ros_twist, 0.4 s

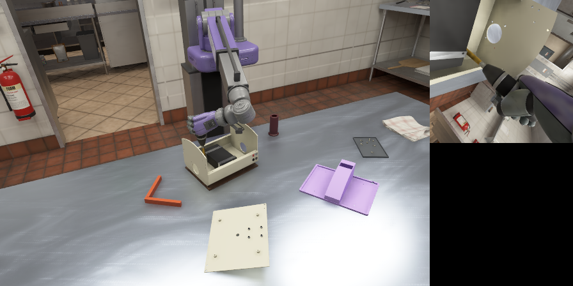R 556 -304 172, -93 -33 -19, 37 -89 -26, 0, tips 37 65 102, 19 31 75, 5 29 74, -8 26 68, -19 28 64. Base. Camera 1535 -523 711, -81 26 -53, 34 94 -6

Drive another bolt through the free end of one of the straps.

twist: {linear: {x: 0.001, y: 0.005, z: -0.004}, angular: {x: 0.00, y: 0.00, z: 0.00}}
gripper: {position: 0.000}
thumb: {thumb_x: 0.000, thumb_y: 0.000, thumb_z: 0.000}
index: {index_x: 0.000, index_y: 0.000, index_z: 0.000}
middle: {middle_x: 0.000, middle_y: 0.000, middle_z: 0.000}
ring: {ring_x: 0.000, ring_y: 0.000, ring_z: 0.000}
little: {little_x: 0.000, little_y: 0.000, little_z: 0.000}
cmd_vel: {linear: {x: 0.000, y: 0.000}, angular: {z: 0.000}}
